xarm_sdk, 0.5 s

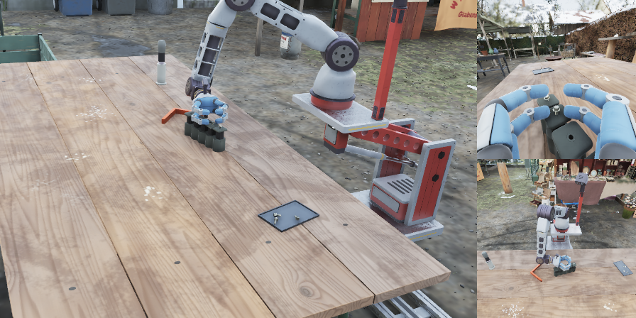R 810 38 866, 18 98 -9, 98 -18 -4, 19, tips 18 -18 130, 18 18 130, -18 18 131, -18 -18 130. Base. Camera 1531 1578 1544, -43 -79 -44, -89 44 7
arm.set_servo_cartesian([810.4, 37.9, 866.0, -155.4, -84.4, 55.1])
arm.set_gripper_position(129)
arm.move_thumb(18.4, -17.7, 130.1)
arm.move_index(18.4, 17.5, 130.4)
arm.move_middle(-18.4, 18.2, 130.6)
arm.move_ring(-18.4, -18.0, 130.5)
base.move(0.0, 0.0, 0.0)

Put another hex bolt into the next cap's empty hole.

arm.set_servo_cartesian([808.6, 29.3, 870.5, -159.1, -83.8, 58.7])
arm.set_gripper_position(133)
arm.move_thumb(18.4, -17.8, 131.0)
arm.move_index(18.4, 17.3, 130.3)
arm.move_middle(-18.4, 18.6, 130.5)
arm.move_ring(-18.4, -18.7, 130.4)
